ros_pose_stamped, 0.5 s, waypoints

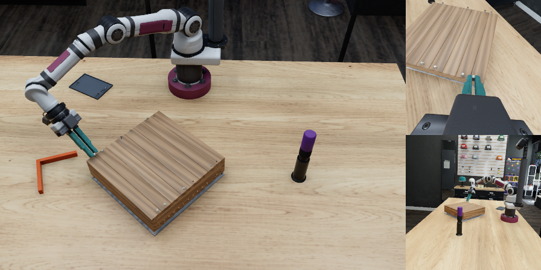R 448 -270 109, 30 57 -76, 87 -50 -3, 6. Camera 1241 123 1080, -67 -4 -74, -5 100 -1
pose: {position: {x: 0.4479, y: -0.2700, z: 0.1087}, orientation: {x: -0.815, y: -0.467, z: -0.290, w: 0.184}}
gripper: {position: 0.0062}

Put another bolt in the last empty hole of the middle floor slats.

gripper: {position: 0.0212}
